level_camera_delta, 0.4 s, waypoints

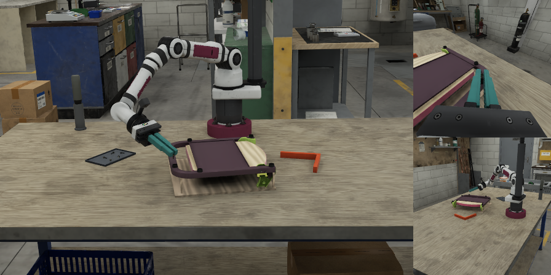R -117 521 1560, 66 34 -67, -73 6 -68, 6. Camera 635, -1 29 96, 100 3 0

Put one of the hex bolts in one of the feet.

R506511495497499498494
